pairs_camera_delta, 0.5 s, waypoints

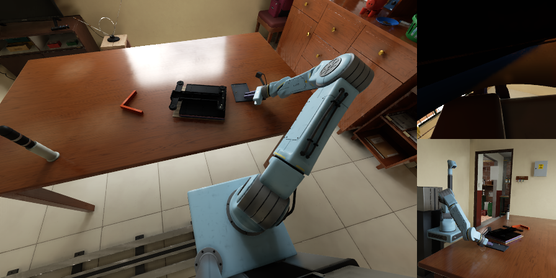R 215 -245 865, -81 1 59, -36 78 -50, 11. Base. Camera 616, 0 -54 -84

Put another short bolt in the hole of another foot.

position x=-4 y=+0 z=+4 | base forward=+0 left=+0 turn_left=+0.0
